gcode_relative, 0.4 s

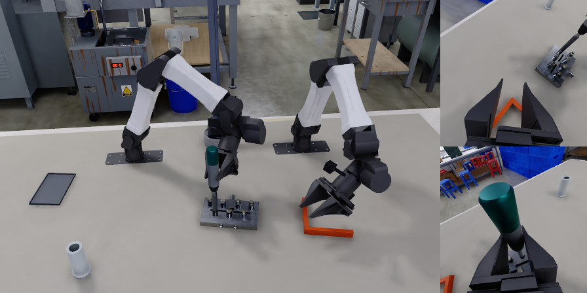R 395 -42 170, 82 -37 -43, -42 -91 -1, 31. L 481 201 109, 29 -71 -64, -93 -37 -2, 40. Camera 1211 -80 847, -81 6 -58, 8 100 -1

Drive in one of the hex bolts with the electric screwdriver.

T1 G91 G1 X-0.1 Y0.5 Z-1.5 A-0.3 B0.0 C0.2 S20.9
